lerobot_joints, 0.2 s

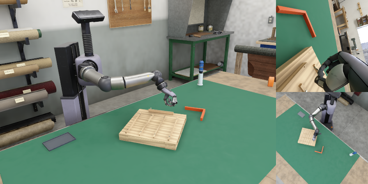R joints 83 53 100 77 -131 -74 36, 625 -340 99, -7 -29 -95, 97 -25 0, 0, tips 15 34 90, 16 45 91, 5 37 58, -8 35 51. Torso joints 659. Base. Camera 590 -1502 654, -12 92 -37, 99 11 -4
{"j1.pos": 83.2, "j2.pos": 52.8, "j3.pos": 100.4, "j4.pos": 76.8, "j5.pos": -131.0, "j6.pos": -74.1, "j7.pos": 35.9, "grip.pos": 0, "thumb_x.pos": 14.6, "thumb_y.pos": 34.3, "thumb_z.pos": 89.8, "index_x.pos": 15.8, "index_y.pos": 45.2, "index_z.pos": 91.0, "middle_x.pos": 5.4, "middle_y.pos": 37.1, "middle_z.pos": 57.5, "ring_x.pos": -8.3, "ring_y.pos": 34.8, "ring_z.pos": 51.1, "t1.pos": 659.5, "forward.pos": 0.0, "left.pos": 0.0, "turn_left.pos": 0.0}

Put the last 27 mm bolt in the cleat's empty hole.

{"j1.pos": 83.3, "j2.pos": 51.3, "j3.pos": 98.6, "j4.pos": 76.3, "j5.pos": -133.6, "j6.pos": -75.3, "j7.pos": 36.3, "grip.pos": 0, "thumb_x.pos": 14.4, "thumb_y.pos": 35.0, "thumb_z.pos": 90.1, "index_x.pos": 15.8, "index_y.pos": 44.5, "index_z.pos": 90.5, "middle_x.pos": 5.4, "middle_y.pos": 37.2, "middle_z.pos": 57.7, "ring_x.pos": -8.3, "ring_y.pos": 34.7, "ring_z.pos": 50.8, "t1.pos": 659.5, "forward.pos": 0.0, "left.pos": 0.0, "turn_left.pos": 0.0}
